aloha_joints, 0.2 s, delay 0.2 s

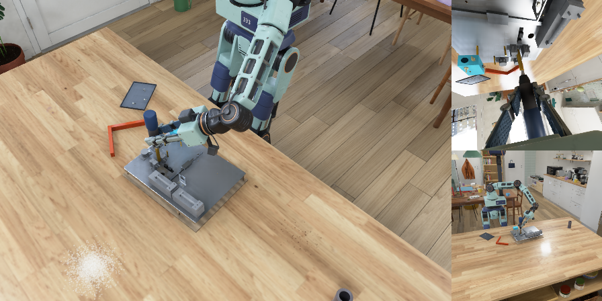R joints -59 77 -37 62 -25 64 118, 624 201 927, 43 -75 -50, 86 50 0, 29. Torso joints 430. Base. Camera 1016 913 1765, -45 -48 -75, -72 69 0
[-1.036, 1.350, -0.642, 1.090, -0.428, 1.113, 2.067, 0.21, 0.430, 0.000, 0.000, 0.000]

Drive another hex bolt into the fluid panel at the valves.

[-1.032, 1.353, -0.640, 1.082, -0.429, 1.117, 2.062, 0.00, 0.430, 0.000, 0.000, 0.000]
